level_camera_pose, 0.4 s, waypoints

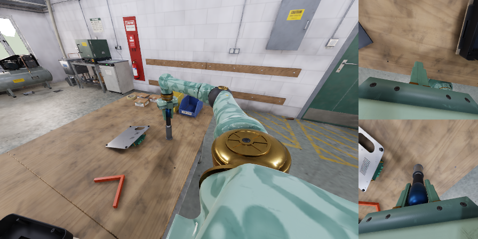R -67 388 614, -1 100 -1, 89 1 45, 35. L -445 368 -275, 1 100 -1, 43 0 90, 0. Base. Head -65 33. Camera 556, 0 55 83, 100 0 0
R483597404499600499589501545035 L389592181501600499543500590000 B500500500 E500500

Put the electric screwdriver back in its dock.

R483597404499600499589501545072 E501500
